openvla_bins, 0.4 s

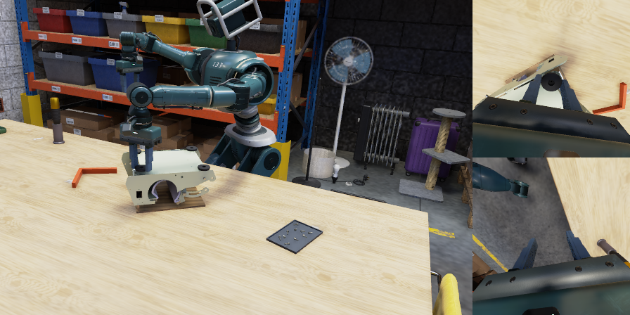R -462 -301 1706, -6 93 35, -56 26 -79, 58. L -277 24 1142, -6 93 35, -92 -18 34, 38. Base. Camera 579, 6 -94 -35

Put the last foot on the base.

128 128 128 128 128 128 134 125 132 122 128 128 128 2 128 128 128
